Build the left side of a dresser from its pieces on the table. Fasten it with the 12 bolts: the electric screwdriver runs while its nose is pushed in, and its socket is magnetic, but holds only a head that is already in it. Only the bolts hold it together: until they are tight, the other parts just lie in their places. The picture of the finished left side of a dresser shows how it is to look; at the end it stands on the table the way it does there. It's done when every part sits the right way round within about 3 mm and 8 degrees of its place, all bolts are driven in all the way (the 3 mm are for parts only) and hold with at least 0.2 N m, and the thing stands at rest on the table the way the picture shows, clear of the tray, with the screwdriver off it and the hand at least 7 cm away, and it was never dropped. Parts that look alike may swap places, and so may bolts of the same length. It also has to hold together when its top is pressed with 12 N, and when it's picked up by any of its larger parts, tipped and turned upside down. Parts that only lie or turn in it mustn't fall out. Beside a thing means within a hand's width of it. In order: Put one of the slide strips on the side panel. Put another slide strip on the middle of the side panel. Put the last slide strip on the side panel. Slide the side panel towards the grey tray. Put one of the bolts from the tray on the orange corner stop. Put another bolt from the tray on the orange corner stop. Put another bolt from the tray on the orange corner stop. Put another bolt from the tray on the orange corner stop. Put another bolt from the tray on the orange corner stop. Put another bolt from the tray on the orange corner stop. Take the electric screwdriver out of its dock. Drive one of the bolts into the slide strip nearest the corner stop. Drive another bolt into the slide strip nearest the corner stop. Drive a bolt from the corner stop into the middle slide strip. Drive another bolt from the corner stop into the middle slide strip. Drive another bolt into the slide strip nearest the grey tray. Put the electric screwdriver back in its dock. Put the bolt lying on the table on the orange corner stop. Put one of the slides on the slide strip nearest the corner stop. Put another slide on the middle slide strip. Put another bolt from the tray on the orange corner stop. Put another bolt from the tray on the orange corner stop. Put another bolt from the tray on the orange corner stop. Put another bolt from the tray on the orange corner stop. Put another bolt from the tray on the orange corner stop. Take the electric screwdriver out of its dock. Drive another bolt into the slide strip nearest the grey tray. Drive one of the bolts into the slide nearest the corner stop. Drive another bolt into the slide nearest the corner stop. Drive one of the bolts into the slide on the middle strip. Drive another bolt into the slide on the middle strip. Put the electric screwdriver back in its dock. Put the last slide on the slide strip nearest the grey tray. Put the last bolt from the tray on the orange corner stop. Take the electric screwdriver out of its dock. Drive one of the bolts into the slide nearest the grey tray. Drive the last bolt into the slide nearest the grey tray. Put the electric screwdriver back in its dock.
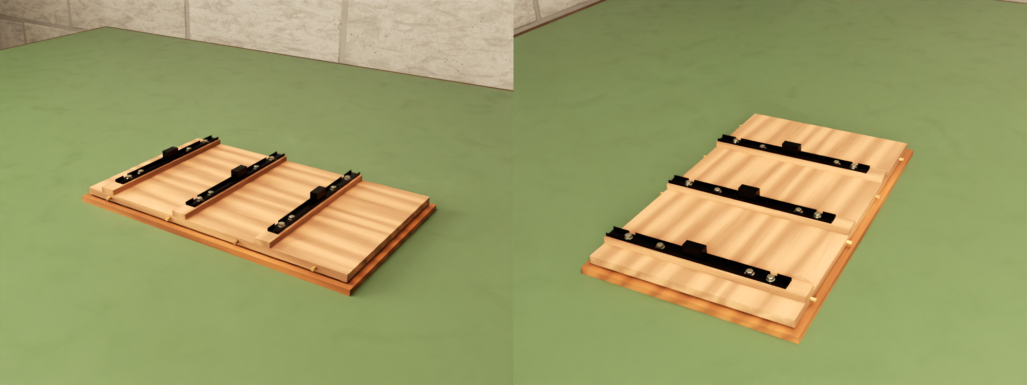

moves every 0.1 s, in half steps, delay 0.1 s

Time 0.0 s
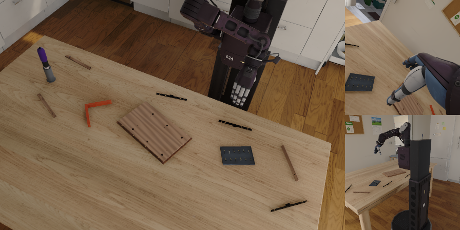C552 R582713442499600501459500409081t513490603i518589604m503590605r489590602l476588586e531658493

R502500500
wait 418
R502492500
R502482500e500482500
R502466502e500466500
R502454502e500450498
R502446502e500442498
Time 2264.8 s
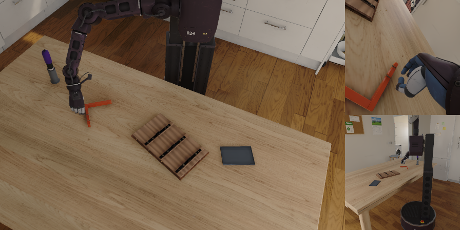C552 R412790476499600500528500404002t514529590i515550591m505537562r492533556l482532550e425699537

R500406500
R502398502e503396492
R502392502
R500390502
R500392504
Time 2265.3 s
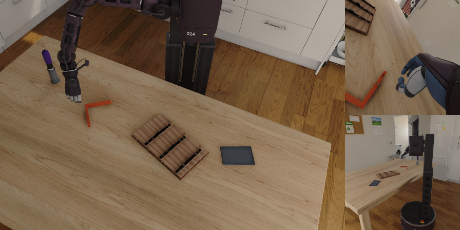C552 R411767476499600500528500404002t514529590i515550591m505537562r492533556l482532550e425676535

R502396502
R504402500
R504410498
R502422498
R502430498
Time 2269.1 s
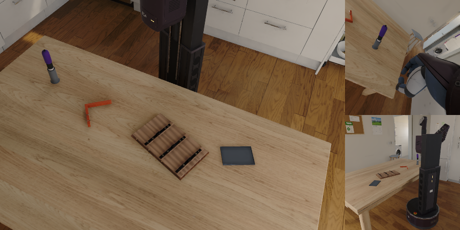C552 R362729620499600501445500416002t514529590i515550591m505537562r492533556l482532550e424644639

hold
hold
hold
hold
R500500500
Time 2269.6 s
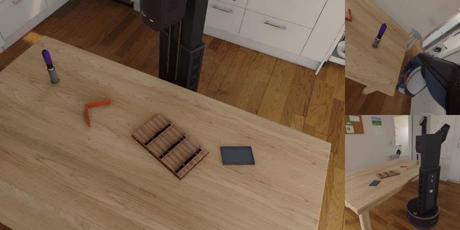C552 R362729621499600501444500417002t514529590i515550591m505537562r492533556l482532550e424644641

hold
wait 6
Rt501499501i500501502
Rt501495506i499508509m500500507r500500503l500500501
Rt500483513i497522513m499506524r499499517l501498510
Rt501468513i500532511m498529539r498519540l499507531
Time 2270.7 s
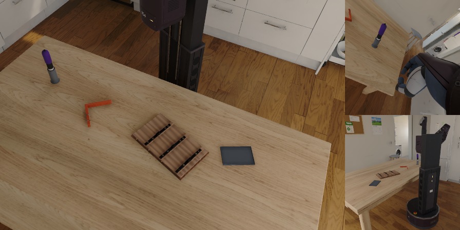C552 R362729621499600501444500417004t515528592i515552594m505536564r492533556l482532550e424644641

Rt498467508i503528505m498546535r496547543l495533540
Rt499476501i502518499m499543519r498556529l493552528
Rt498488498i503508498m500530504r500536509l494549507
Rm500514500r501516499l498526496
Rr500507498l500510495
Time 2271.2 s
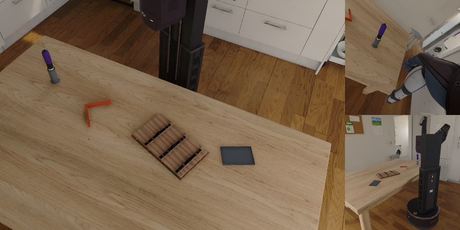C552 R362729621499600501444500417081t514491604i516588604m503583605r489583604l476577591e424644641

Ri501500500r500506499l500505497
hold
hold
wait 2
R501502492494502498500
R499508482484504495500
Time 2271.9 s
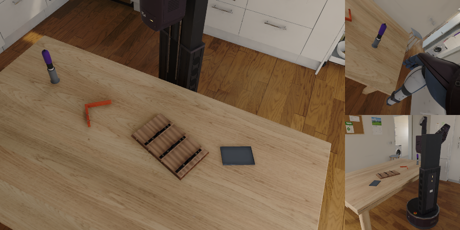C552 R362729621499600501444500417081t513489603i518589604m503589605r490590602l477585587e424644641

R496516470473508492500
R495524458461510487500
R494532445451512482500
R495536439445514480500
R495536437444514478500
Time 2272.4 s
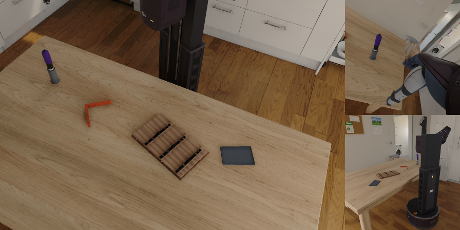C552 R361733613507597476439485422081t513489603i518589604m503589605r490590602l477585587e421654646

R497538436444514478500
R497540436446514476500
R497542436446514476500
R497542438446512474500
R499544434446512474500
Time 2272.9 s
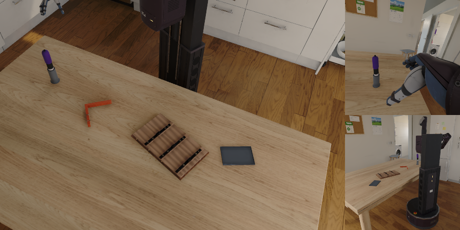C552 R360742596519573434426467442081t513489603i518589604m503589605r490590602l477585587e417678650

R499546430446512472500
R499546428446512470500
R500548426448510468500
R498548422452510468500
R496548419458508471500
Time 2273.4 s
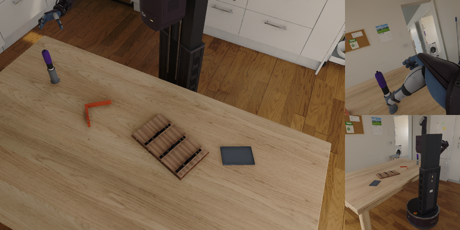C552 R359751579524530408413465466081t513489603i518589604m503589605r490590602l477585587e415707645

R498544424466504473500
R499538434474502476500
R500532444479502480500
R497526454485502485500
R497522464491500489500
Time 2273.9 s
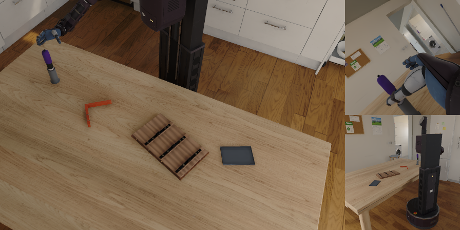C552 R358760562524498403405477477081t513489603i518589604m503589605r490590602l477585587e415727631

R498514476494500494500
R499506488
hold
R502500500
hold
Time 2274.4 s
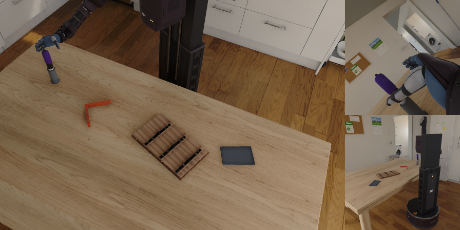C552 R357764557524492403404481478081t513489603i518589604m503589605r490590602l477585587e415732624

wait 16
R502498498
R505496484
R511496467
R514494447
R517494433
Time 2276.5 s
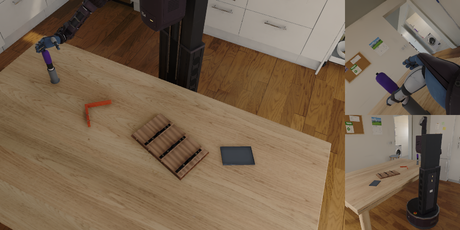C552 R358763554524492403404481478081t513489603i518589604m503589605r490590602l477585587e415732624

R520492425
R522492423500498498500
R520492427
R519492431
R514492441
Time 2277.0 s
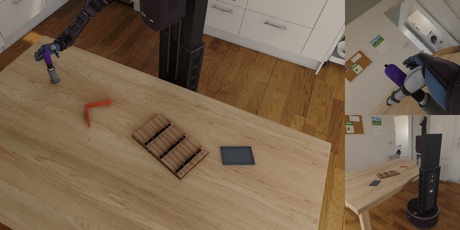C552 R362762536525492403404482477081t513489603i518589604m503589605r490590602l477585587e415735619

R514492449
R511496459
R510498469
R505498480
hold
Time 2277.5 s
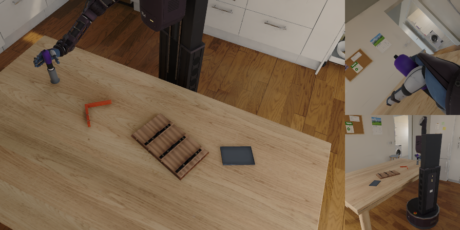C552 R365761526525492403404482477081t513489603i518589604m503589605r490590602l477585587e415738614

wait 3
R502498498
Ri500498501
Rt503508502i500487503m500494500r500498500
Rt509529503i500457494m501468494r500480501l500497501
Rt512550495i499445470m501447471r501449485l503468503
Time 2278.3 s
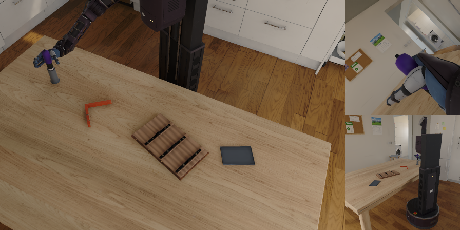C552 R365761525525492403404482477081t513490603i518586605m503588605r490590602l477585587e415738613

Rt511551487i500461449m501453452r502443458l505447484
Rt507538483i499487455r502463450l504452460
Rt503520486m500495474r501489461l501477455
Rt501514487i500504484m500500484l500497474
Rt503512489i500503484m500501484r500502483l501502486
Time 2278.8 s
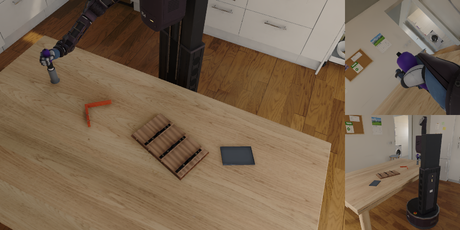C552 R365761524525491404404482477000t527546593i517533568m504533568r492530565l480529562e415738613

Rt501510491i501506484m501502484r500503482l502503485
Rt501509492i501506481m501502483r500504481l501506483
Rt499509493m501503482r500505481l502505482
R502492504t500509494m500504481r500506480l502506482
R502476504m500505480r500507479l502507481
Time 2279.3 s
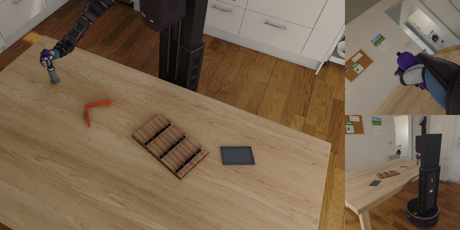C552 R365761524525490404404482477000t529550586i517532567m505532566r492529564l480528560e415739613

R502452504t500510494i501506481m500506480r500508479
R502430502502500500500t500511494m500506479r500508478l502507480
R504420498500500500500i500506480
R504422496496500500500t499512493i500507479m500506478r500507479l501508480
R502428498494500500500r499508477
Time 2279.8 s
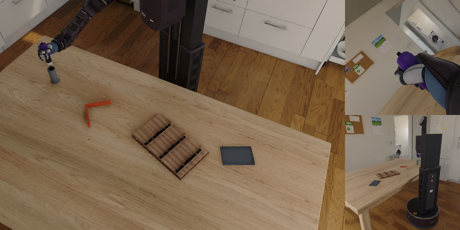C552 R364749525524490404404482478000t529551586i517531567m505531566r492528563l481527559e414735619

R502436500494500500500t499513492m500506479r500507478l501509479
R504446500496500500500i501507478r499509478
R504458500496500498500i501508479m500506477r499509476
R504468500t499513492i500507478m500506478r499509477l501509478
Rm500506476r499509476
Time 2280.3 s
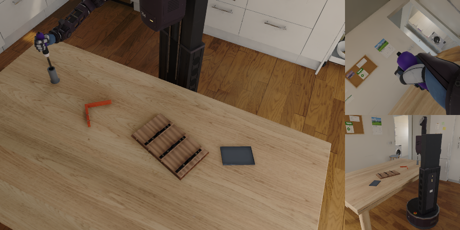C552 R365735525524486404404482478000t529551587i517531566m504531565r492527563l482526559e413731623

R502492500i500507477m500507477l501509477
Rt499511493m500506476r499509475
Rm500507477r499510476
Rt498513492
Ri500508476
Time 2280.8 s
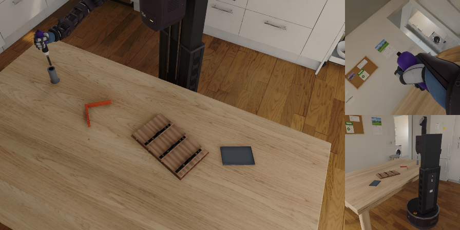C552 R365733525524485404404483479000t529551588i517530566m505530565r492526562l482525559e413731624

Ri501508477r500510476
hold
hold
Ri500508477
hold
hold
hold
Rr499510476
Rt498513492
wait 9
Rt499513492
hold
hold
Rl500510478
hold
hold
hold
Rt498513492
hold
hold
hold
hold
hold
Rl500510478
hold
hold
hold
Rl500508478
hold
Rl501509478
hold
hold
hold
hold
Rl500510478
hold
hold
hold
hold
hold
Rl501510478
hold
hold
Rl500510478
hold
hold
hold
Rm501507477
Rl501510478
hold
Rl501509478
Rm500507477
Rt499513491
hold
hold
hold
Rt498513492
hold
Rm500507477
hold
Rt498513492 B500503506
B500509515
B500516527
B499523538
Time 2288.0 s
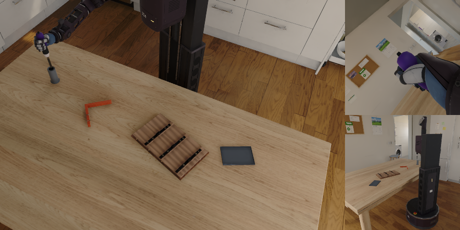C552 R367733520527485405404483476000t529551588i516530566m505530565r492526562l482524558e413731621

B499529548
B499534557
B498538565
B497542572
B497545577
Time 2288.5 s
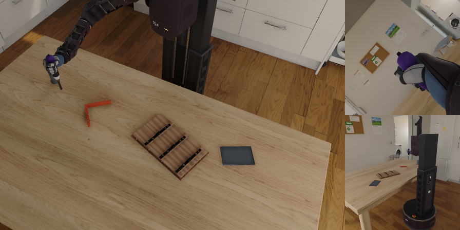C552 R393733481545485412411483458000t529551588i516530566m505530565r492526562l482524558e417731592

B497547580
Rm499507477 B497548583
Rt498511494 B496549583
B496549583
Rt499513492 B497546578
